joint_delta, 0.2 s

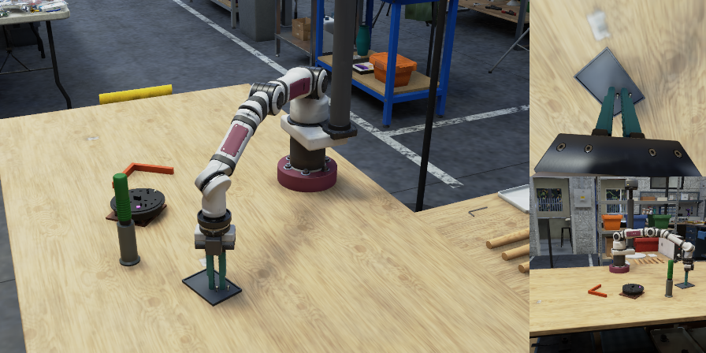R joints -43 74 40 -22 78 -43, 412 388 775, 1 0 -100, -90 43 -1, 11. Camera 764 1471 1605, -35 -82 -45, -92 40 -1

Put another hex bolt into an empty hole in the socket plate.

R500503497500501497510
